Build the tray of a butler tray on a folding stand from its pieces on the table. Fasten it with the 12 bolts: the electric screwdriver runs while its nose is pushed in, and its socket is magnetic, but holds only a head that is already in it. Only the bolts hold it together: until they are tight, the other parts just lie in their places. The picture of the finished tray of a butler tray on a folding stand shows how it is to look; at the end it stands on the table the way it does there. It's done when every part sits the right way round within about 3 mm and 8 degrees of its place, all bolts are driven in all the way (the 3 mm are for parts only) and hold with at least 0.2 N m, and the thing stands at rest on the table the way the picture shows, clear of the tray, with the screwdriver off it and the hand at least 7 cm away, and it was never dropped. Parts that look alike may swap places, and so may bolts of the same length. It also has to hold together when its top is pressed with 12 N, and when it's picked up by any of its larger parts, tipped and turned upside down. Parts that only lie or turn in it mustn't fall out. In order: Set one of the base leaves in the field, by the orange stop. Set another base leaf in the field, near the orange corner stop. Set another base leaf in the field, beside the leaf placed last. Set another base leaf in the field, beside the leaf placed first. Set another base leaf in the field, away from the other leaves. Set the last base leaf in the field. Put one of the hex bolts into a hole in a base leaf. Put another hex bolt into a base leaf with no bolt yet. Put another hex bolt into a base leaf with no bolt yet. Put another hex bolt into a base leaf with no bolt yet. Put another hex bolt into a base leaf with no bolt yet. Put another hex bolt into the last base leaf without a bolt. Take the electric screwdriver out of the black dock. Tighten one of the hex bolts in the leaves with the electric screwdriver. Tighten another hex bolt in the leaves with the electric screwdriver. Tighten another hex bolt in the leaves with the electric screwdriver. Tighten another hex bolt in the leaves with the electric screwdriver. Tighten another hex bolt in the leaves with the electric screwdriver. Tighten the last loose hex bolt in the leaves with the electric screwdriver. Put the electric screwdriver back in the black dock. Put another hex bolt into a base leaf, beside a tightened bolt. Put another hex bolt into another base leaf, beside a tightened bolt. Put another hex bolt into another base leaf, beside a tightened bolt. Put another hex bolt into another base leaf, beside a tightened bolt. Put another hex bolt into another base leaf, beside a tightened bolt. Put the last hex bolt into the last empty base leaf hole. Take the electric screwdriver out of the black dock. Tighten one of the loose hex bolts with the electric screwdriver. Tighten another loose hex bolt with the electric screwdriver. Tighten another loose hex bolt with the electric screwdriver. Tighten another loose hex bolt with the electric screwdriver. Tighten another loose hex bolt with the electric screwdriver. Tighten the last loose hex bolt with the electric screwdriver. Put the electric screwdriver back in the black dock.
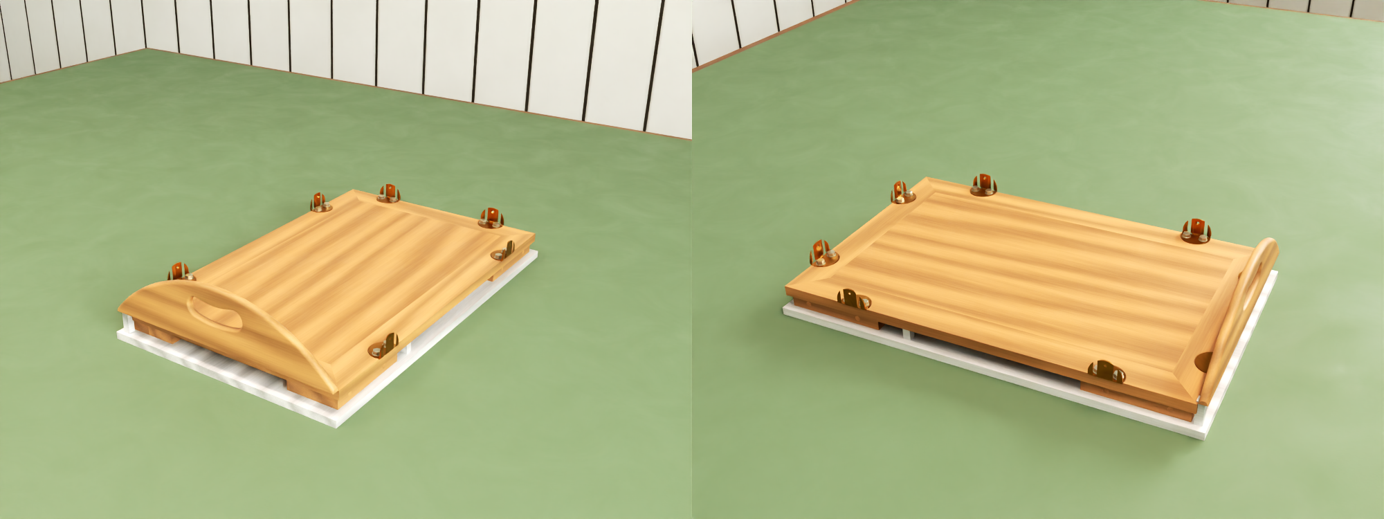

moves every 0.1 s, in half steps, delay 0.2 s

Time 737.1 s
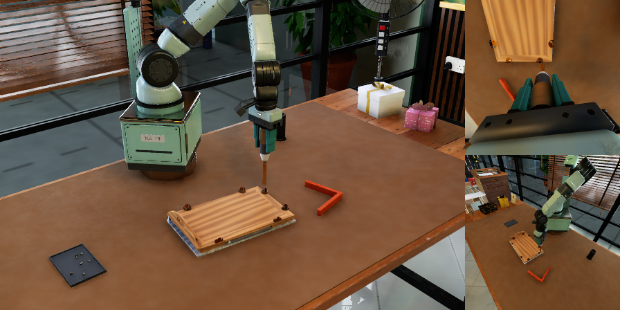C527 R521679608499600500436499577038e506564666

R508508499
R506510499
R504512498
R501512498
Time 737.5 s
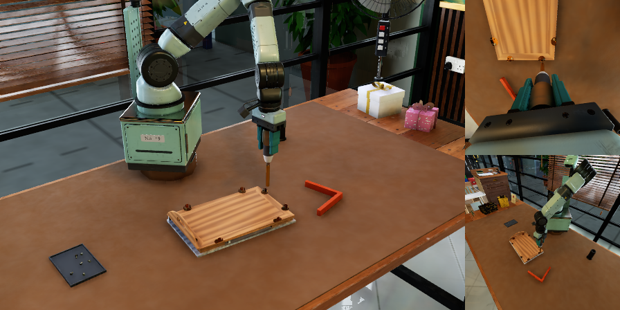C527 R524680607499600500436499577038e509566665

R500512500
R497512500
R496510502
R496506502
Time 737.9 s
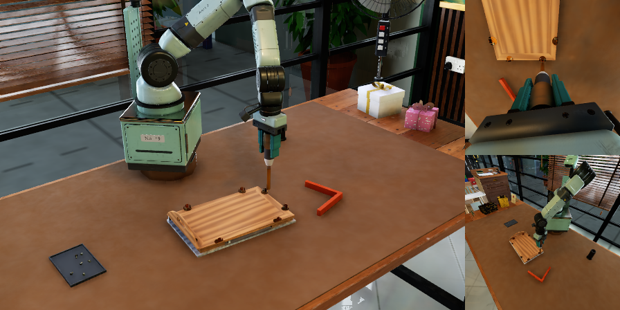C527 R524683607499600500436500577038e510568664

R496502502
R496500502
R498500503
hold
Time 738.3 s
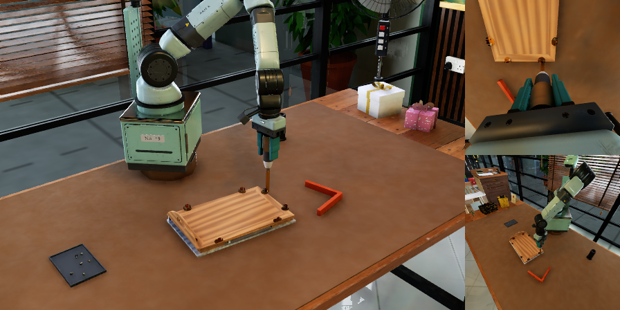C527 R523685607499600500436499577038e510568664

R499498502
R497498500
hold
hold
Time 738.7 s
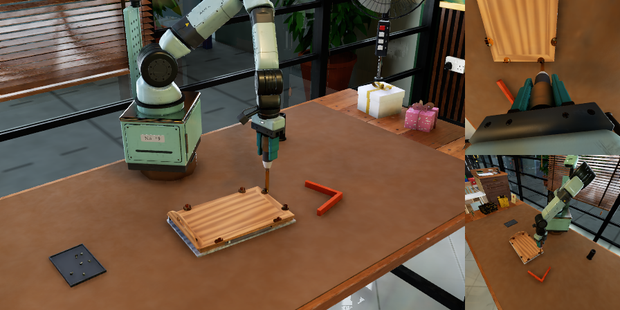C527 R523685608499600500436499577038e510568664

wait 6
R497498500
hold
hold
hold
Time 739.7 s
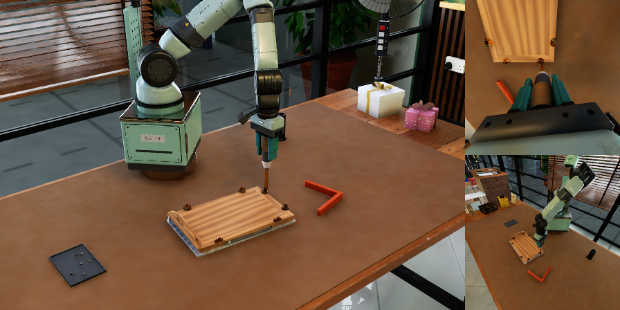C527 R522685608499600500436499577038e510568664

hold
hold
hold
hold
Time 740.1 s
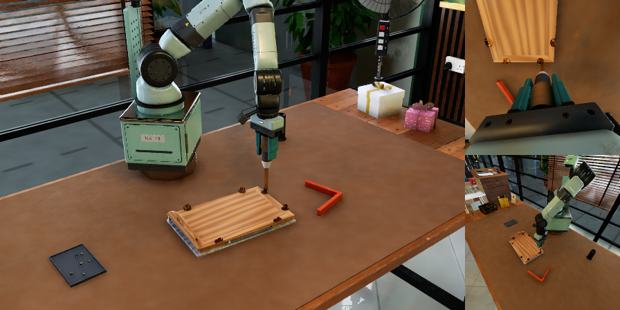C527 R522685608499600500436499577038e510568664

hold
hold
hold
hold
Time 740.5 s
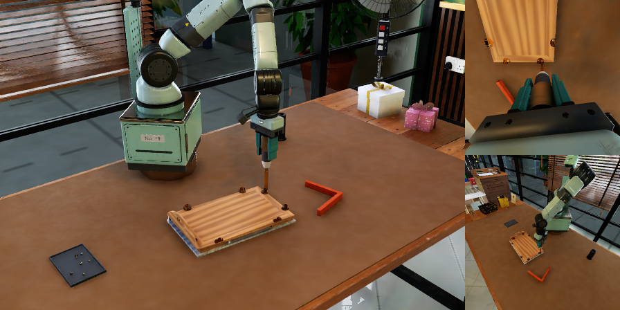C527 R522685608499600500436499577038e510568664

R498498499
hold
hold
hold
R501496498
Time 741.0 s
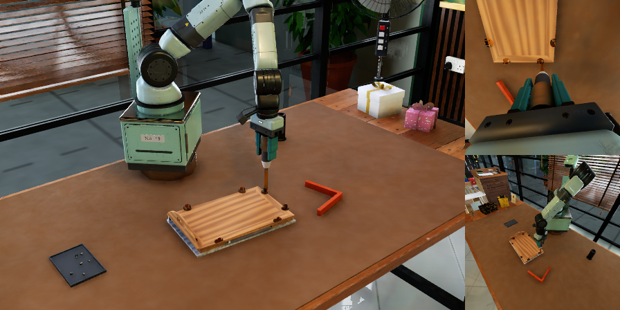C527 R522685607499600500436499577038e510568663

hold
hold
hold
hold
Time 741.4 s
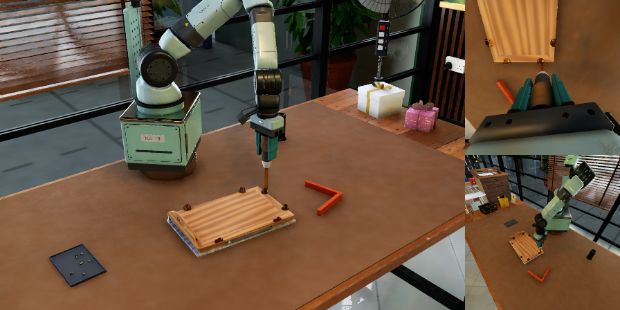C527 R522684607499600500436499577038e510568663

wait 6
R502498501
R505498503
R508494503
R506488499
R504486498
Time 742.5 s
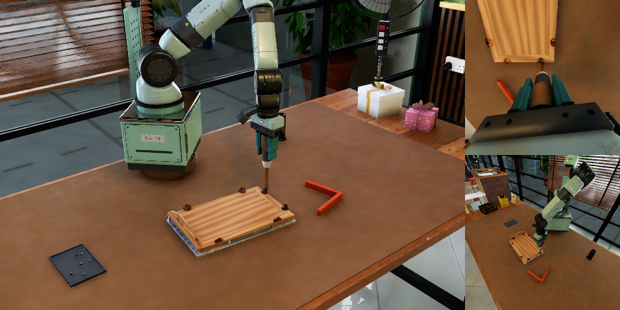C527 R523684608499600500436499577038e510568664

R502486497
R501484498
R501484498
R498486499
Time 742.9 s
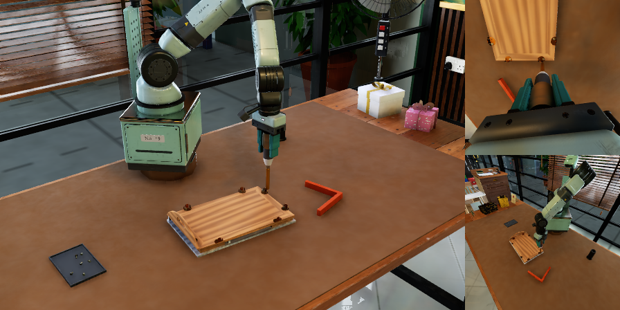C527 R524682607499600500436499577038e509567665

R493488500
R489490502
R489492502
R489494502
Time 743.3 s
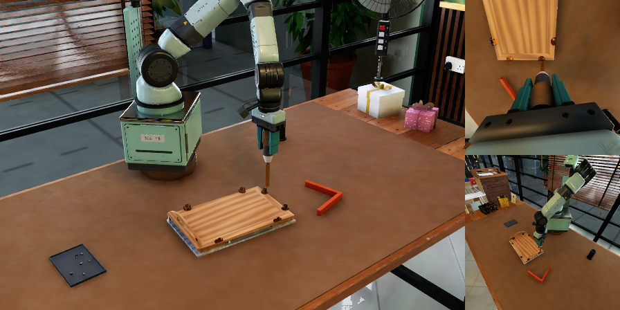C527 R523679607499600500436499577038e508565665

R486496502
R486500502
R487502505
R487504505
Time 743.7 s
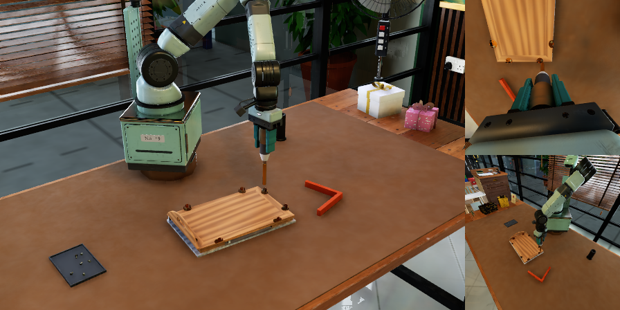C527 R521679608499600500436499576038e506564665

R490504503
R493506500
R497506500
R500506500
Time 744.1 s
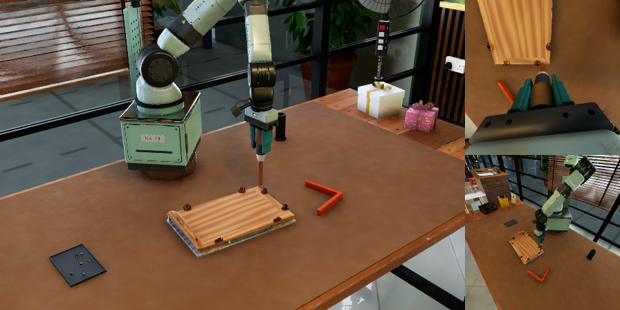C527 R518679608499600500436500577038e506563665

R502506501
R500504500
R500502500
hold
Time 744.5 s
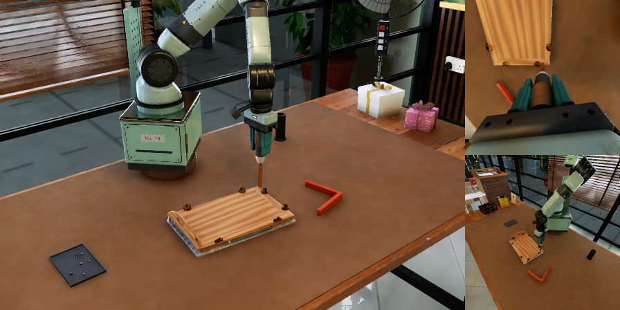C527 R518681608499600500436499577038e506564664

R500500500
R500500500
hold
hold
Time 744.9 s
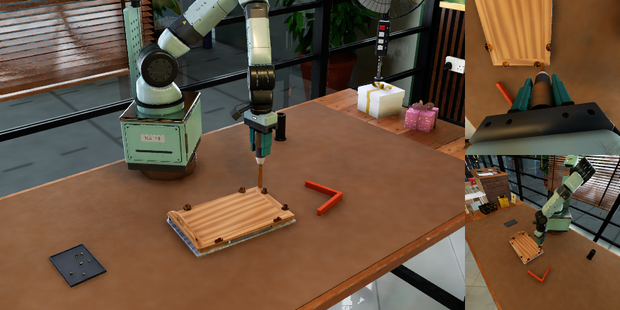C527 R518682608499600500436499577038e507564664

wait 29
R501498498
R501496496
R503496492
R504496491
R504498491
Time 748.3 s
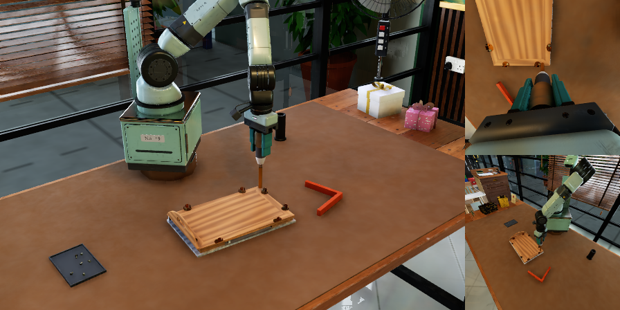C527 R518682608499600500436499577038e507564664

R504500491
R505500493
hold
R503498500
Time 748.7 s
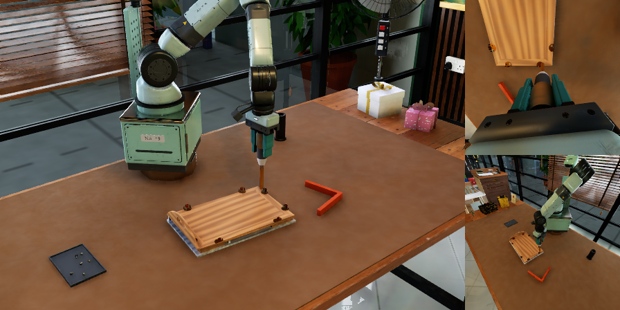C527 R519682606499600500436499577038e508565663

hold
hold
R502500501
hold
hold
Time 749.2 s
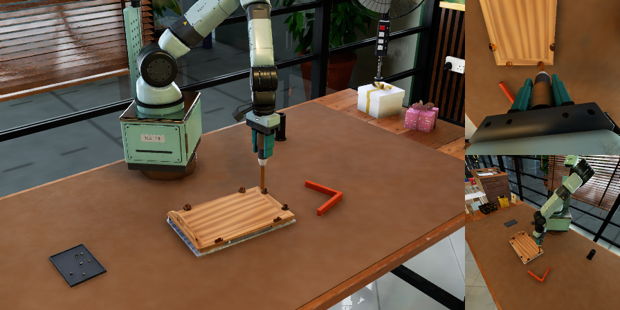C527 R519682606499600500436499577038e508565663

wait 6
R499498502
hold
hold
hold
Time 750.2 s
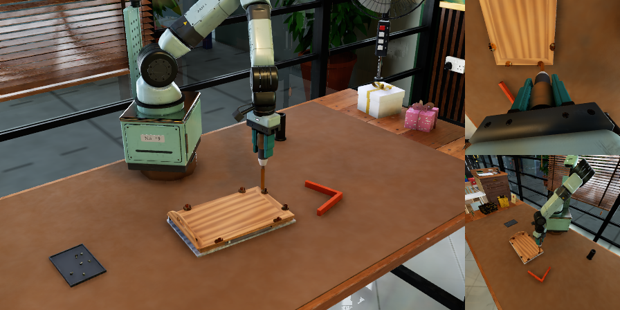C527 R519682606499600500436499577038e508565663

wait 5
R500500500
hold
R500502500
R500502500
R500502500
R500502500
